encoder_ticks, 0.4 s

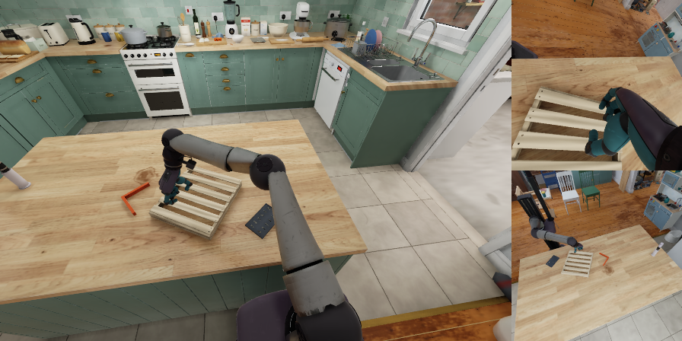R joints -10 76 73 47 -46 86 -79, 542 369 142, 14 -23 -96, -66 70 -26, 27, tips 16 17 106, 16 76 107, 6 43 74, -10 40 66, -21 39 59. Torso joints 646. Base. Camera 24 145 774, 70 -9 -71, -13 -99 0
1931,2910,2874,2578,1528,3027,1152,27,16,17,106,16,76,107,6,43,74,-10,40,66,-21,39,59,646,0,0,2048

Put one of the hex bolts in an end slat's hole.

1996,2811,2747,2726,1393,2792,1475,28,16,17,106,16,77,108,6,43,74,-10,40,66,-21,39,59,645,0,0,2048
